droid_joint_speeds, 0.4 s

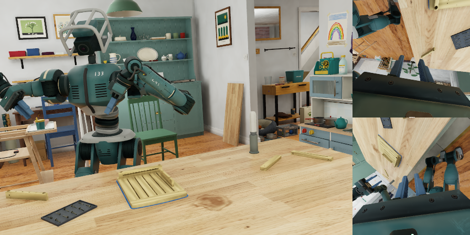R joints 83 71 -70 120 -59 72 65, 375 -173 293, 1 64 -77, -28 -73 -62, 18. L joints 51 52 -25 120 104 -99 -23, 375 174 292, 0 -57 -82, 99 9 -6, 38. Torso joints 375. Base. Camera 1607 584 447, -98 -11 -16, -10 99 -8

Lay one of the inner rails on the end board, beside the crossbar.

[0.00, 0.00, 0.00, 0.01, 0.00, 0.00, 0.01, 0.84, -0.01, 0.01, 0.01, 0.00, 0.01, 0.00, 0.00, 0.65, 0.000, 0.031, -0.070, -0.518]
